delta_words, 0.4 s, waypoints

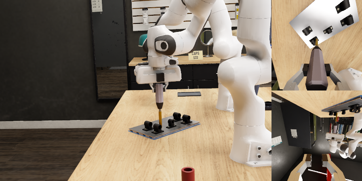R 49 415 2246, -35 18 -92, 93 0 -36, 22. L 85 391 1757, 0 100 1, 99 0 12, 33. Camera 600, -1 22 98, 100 5 0

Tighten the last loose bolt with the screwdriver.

R right 0 tipaway 0 L down 4 tipaway 0 close 10
